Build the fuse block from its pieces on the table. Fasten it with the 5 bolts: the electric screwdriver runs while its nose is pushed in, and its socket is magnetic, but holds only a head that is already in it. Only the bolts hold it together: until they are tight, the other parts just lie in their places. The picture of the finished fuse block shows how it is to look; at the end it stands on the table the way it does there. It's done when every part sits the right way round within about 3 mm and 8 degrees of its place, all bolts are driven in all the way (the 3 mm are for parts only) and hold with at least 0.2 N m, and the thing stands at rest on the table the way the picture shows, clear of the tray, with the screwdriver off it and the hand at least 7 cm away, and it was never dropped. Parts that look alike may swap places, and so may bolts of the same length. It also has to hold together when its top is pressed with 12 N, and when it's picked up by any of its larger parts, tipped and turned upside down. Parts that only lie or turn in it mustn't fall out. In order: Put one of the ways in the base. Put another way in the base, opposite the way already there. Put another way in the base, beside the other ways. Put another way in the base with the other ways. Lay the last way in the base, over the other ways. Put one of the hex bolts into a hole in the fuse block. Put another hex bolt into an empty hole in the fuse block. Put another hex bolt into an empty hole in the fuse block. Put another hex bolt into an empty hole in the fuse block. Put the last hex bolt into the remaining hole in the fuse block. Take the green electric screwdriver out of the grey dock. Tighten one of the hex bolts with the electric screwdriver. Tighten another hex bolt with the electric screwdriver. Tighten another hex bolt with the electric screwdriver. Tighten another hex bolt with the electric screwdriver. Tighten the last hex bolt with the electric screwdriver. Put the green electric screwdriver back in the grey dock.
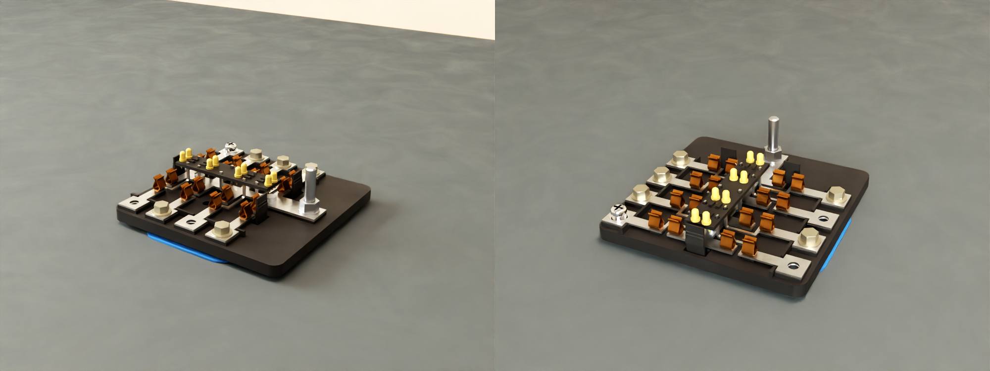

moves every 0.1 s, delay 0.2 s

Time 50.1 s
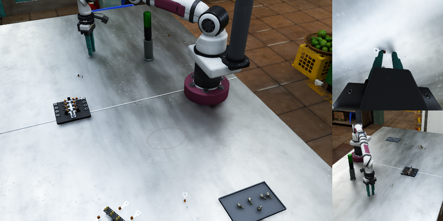C539 R418681575500600501516499599023

R501491459499473500500
R502491453499470500500
R503490451499468499500
R503490450499467499500
R502492450499467500500
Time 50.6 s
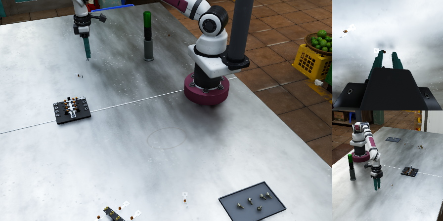C539 R417676557499600501476499597023

R502493449499467500500
R502494448499466500500
R502496448499466500500
R501498447499466500500
R502499448499467500500
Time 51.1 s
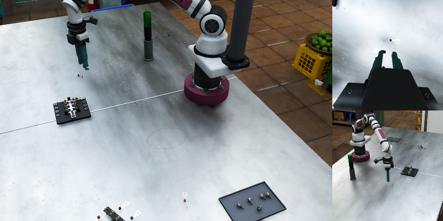C539 R418672530499600501424499566023

R503500449499466500500
R503500449499466500500
R502501449499467500500
R501503451499468500500
R500505455499471500500
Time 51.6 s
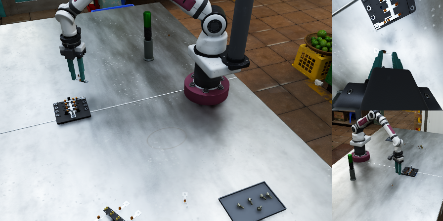C539 R418671503499600500400499509023

R500508465499478500500
R500510476499484500500
R500509487499491500500
R500507495
R500504499
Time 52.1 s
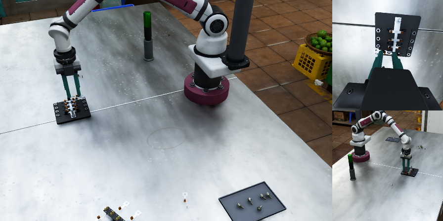C539 R418674482499600500407499463023

hold
hold
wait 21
R500501500
R500503501
R500505501
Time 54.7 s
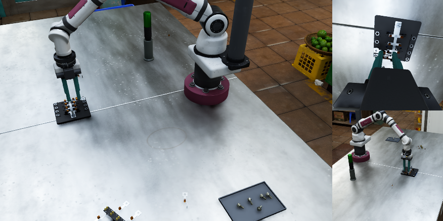C539 R418676481499600499408499461023

R500506501
R500505501
R500503501
R500502500
R500501500
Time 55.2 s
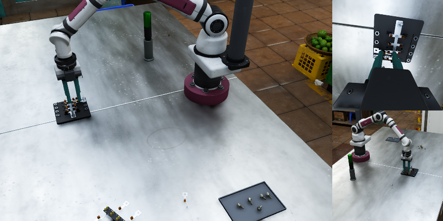C539 R418679481499600499408499461023

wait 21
R501500499
R501501500
R500501500
hold
hold
